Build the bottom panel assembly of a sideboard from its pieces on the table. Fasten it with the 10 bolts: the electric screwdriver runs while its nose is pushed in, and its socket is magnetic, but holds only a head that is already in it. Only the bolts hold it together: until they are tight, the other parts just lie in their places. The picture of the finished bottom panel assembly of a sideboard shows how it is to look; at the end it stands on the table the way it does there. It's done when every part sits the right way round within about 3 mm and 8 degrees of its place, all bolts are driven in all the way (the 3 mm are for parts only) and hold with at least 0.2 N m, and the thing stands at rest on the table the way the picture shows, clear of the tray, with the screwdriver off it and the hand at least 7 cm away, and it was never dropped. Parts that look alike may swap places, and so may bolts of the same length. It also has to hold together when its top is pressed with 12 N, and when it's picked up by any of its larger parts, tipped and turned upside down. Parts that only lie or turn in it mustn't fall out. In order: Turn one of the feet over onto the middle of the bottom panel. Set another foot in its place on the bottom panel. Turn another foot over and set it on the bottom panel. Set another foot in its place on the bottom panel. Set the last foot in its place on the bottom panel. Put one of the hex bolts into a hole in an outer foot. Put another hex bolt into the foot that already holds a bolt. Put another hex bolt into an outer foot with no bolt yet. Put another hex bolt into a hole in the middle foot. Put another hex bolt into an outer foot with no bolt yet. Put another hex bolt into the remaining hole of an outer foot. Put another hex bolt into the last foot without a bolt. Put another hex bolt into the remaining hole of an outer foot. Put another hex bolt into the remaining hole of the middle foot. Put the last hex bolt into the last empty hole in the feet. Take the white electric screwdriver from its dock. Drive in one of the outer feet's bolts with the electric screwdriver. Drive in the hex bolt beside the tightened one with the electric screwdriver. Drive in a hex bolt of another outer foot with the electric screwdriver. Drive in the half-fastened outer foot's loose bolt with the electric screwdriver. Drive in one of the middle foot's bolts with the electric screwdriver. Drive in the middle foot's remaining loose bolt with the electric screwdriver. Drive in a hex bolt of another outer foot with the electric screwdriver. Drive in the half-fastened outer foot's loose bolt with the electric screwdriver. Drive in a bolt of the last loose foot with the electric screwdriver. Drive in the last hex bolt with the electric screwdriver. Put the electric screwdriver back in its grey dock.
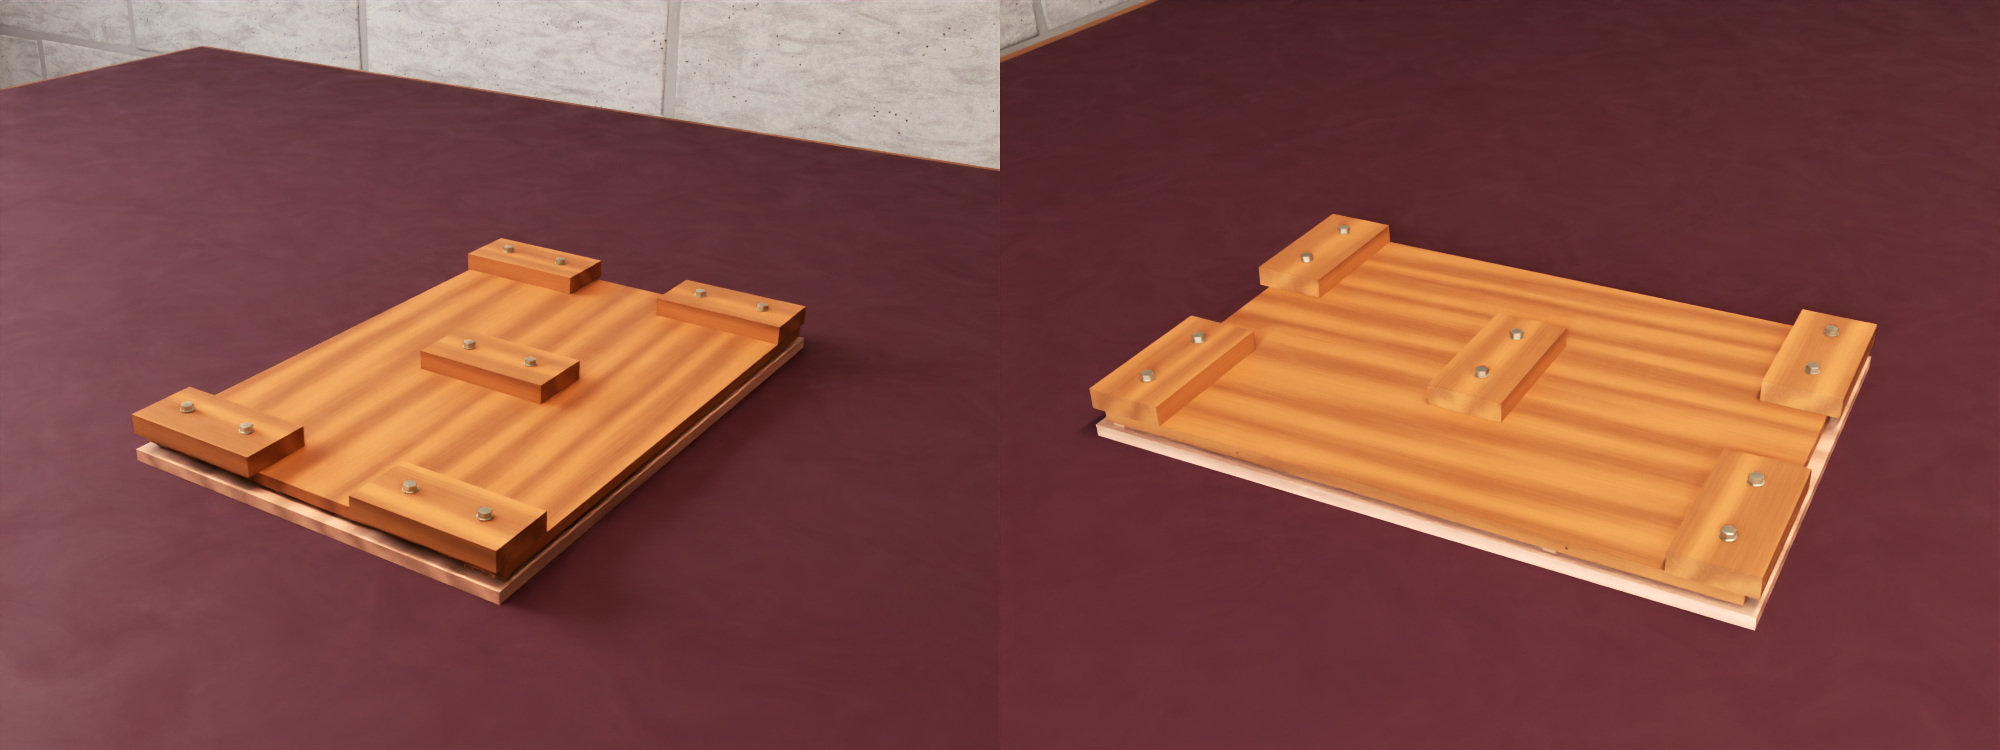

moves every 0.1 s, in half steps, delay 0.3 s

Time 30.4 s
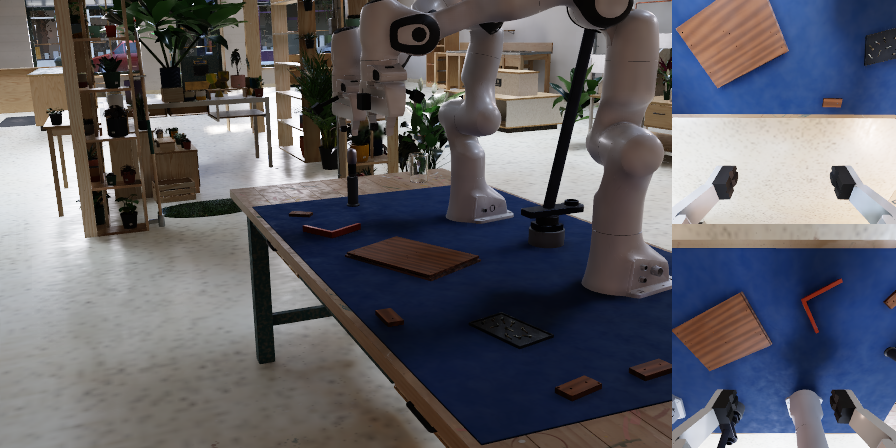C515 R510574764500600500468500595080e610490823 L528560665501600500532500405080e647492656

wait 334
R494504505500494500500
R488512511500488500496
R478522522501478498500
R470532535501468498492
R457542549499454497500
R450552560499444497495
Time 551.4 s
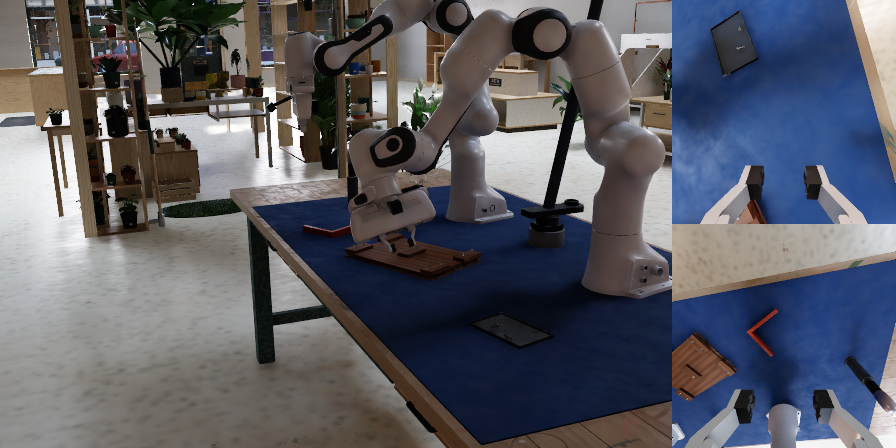C515 R474576804500600500484500599050e589493822 L540625642529582451404523482034e616507654

L556502411486508506500
L558508416487508506500
L563514421489510507500
L566522424491510508500
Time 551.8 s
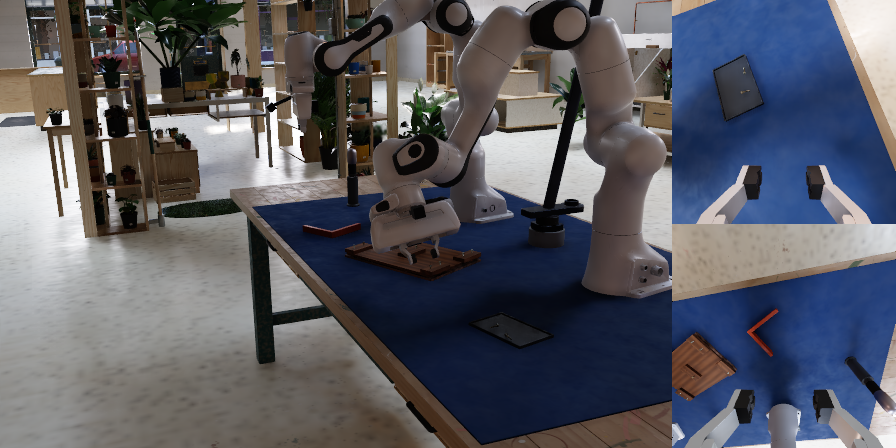C515 R474576804500600500484500599050e589493822 L550626622523576439403517485038e622503651

L567530429493508508500
L567538433495508509500
L567544440498510508500
L570548445498510508500
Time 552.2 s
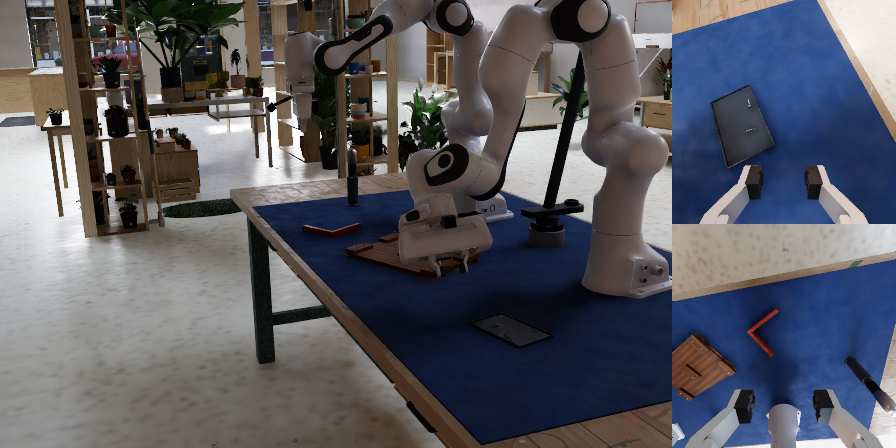C515 R474576804500600500484500599050e589493822 L564629605514572432401511490035e628500648

L569550448499508508500
L561544459502508507500
L551536466501506504500
L536526478501504503500
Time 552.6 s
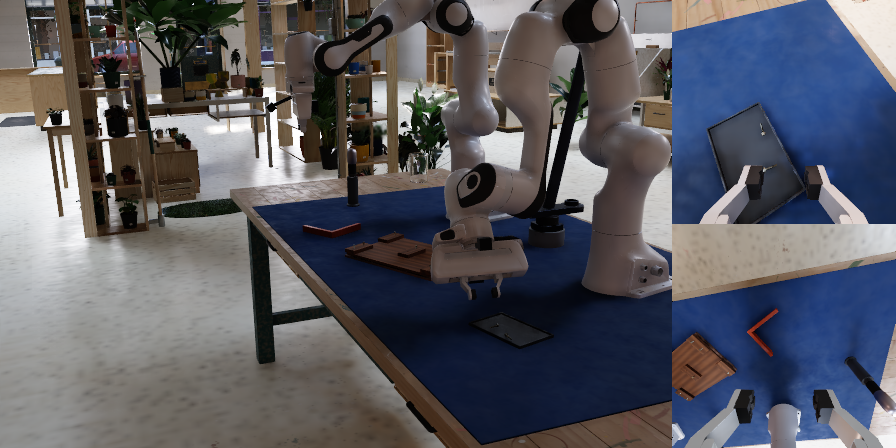C515 R474576804500600500484500599050e589493822 L578639593505571430400504497035e629500642

L523518486501502503500
L513510494
hold
hold
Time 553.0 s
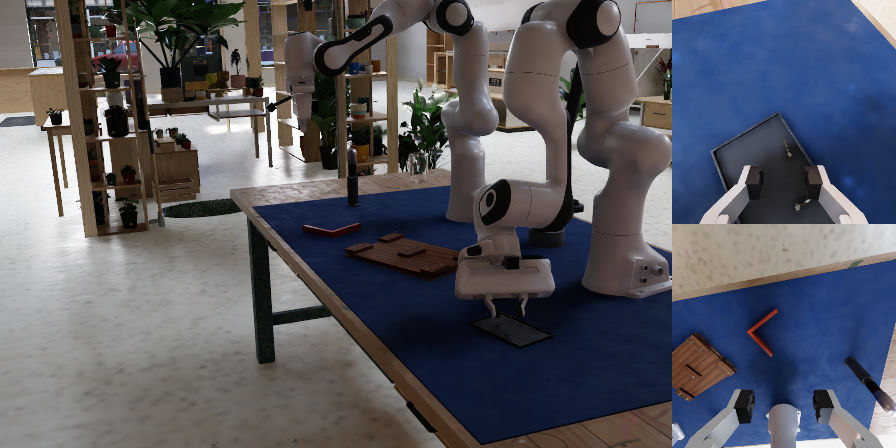C515 R474576804500600500484500599050e589493822 L588646587499572430400500501035e626503637

hold
hold
hold
hold
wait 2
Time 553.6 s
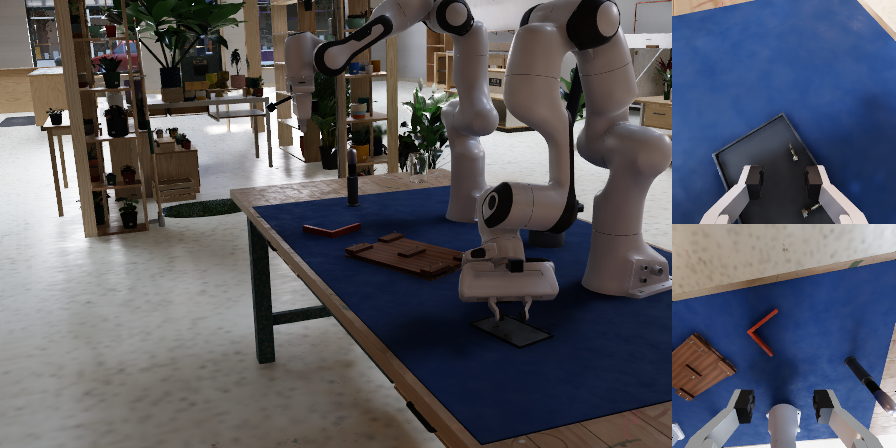C515 R474576804500600500484500599050e589493822 L589646586499572430400500501035e625503636

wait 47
L501502498
L499506496500502500500
L499512489
L499520485
L499524485
L499520491
L499514496
